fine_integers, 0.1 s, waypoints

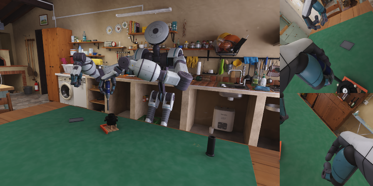R 825 -336 305, 0 0 -100, 91 42 0, 0, tips 24 46 134, 27 71 136, 8 54 93. L 756 -96 284, 2 -2 -100, -49 87 -3, 27, tips 21 -34 153, 33 -79 154, 9 -82 154. Base. Camera 1669 665 531, -86 -46 -21, -48 88 2
82542,-33643,30550,16860,26451,-33,0,2427,4575,13350,2700,7137,13567,847,5395,9260,75633,-9596,28420,-7850,30254,-403,2660,2132,-3357,15321,3319,-7936,15428,933,-8178,15391,0,0,0

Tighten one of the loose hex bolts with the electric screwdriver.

82510,-33633,30572,16843,26469,63,0,2418,4581,13349,2697,7119,13556,845,5401,9276,74374,-9695,28519,-5202,30924,-368,1111,2339,-6087,14440,3105,-6734,15038,813,-6621,14785,87,10,-1
